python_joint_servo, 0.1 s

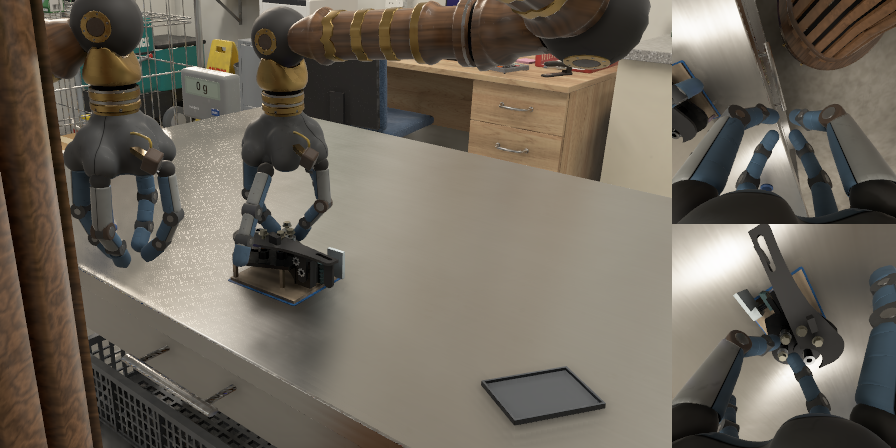R joints 48 70 -105 113 63 -84 -6, 584 -152 75, 4 0 -100, 25 97 1, 22, tips 0 -21 179, 136 0 165, 0 20 179, -136 0 165. L joints 40 41 -98 131 46 -115 82, 404 16 108, 0 0 -100, -100 3 0, 29, tips 0 24 179, 24 0 179, 0 -24 179, -23 1 179. Torso joints 365. Base. Camera -404 -375 488, 92 14 -37, 15 -99 1
right.servo_j([0.831, 1.214, -1.840, 1.969, 1.100, -1.461, -0.101])
right.gripper.move(0.022)
right.move_thumb(0.000, -0.021, 0.179)
right.move_index(0.136, 0.000, 0.165)
right.move_middle(0.000, 0.020, 0.179)
right.move_ring(-0.136, 0.000, 0.165)
left.servo_j([0.700, 0.712, -1.702, 2.282, 0.796, -2.014, 1.428])
left.gripper.move(0.029)
left.move_thumb(0.000, 0.024, 0.179)
left.move_index(0.024, 0.000, 0.179)
left.move_middle(0.000, -0.024, 0.179)
left.move_ring(-0.023, 0.001, 0.179)
torso.move(0.365)
base.move(0.000, 0.000, 0.000)

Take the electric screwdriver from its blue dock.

right.move_thumb(0.000, -0.020, 0.179)
right.move_index(0.145, 0.000, 0.158)
right.move_ring(-0.145, 0.000, 0.158)
left.gripper.move(0.028)
left.move_ring(-0.024, 0.000, 0.179)
